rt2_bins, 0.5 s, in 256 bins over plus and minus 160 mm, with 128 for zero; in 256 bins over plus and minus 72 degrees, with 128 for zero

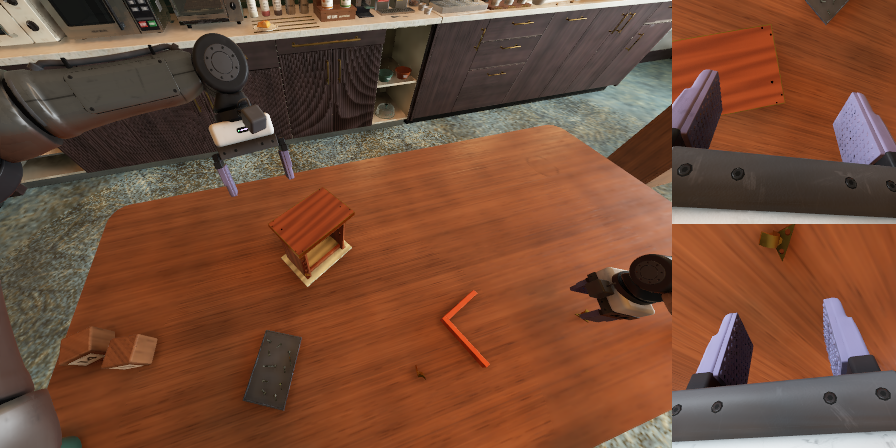R 566 -528 72, -1 0 -100, -100 -6 1, 60. L 481 244 348, -40 -35 -85, -66 75 0, 94. Base. Head 17 55. Camera 229 21 645, 55 17 -82, 29 -96 0

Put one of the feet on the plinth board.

0 135 106 123 128 127 186 201 167 157 101 151 100 112 0 128 128 128 128 128
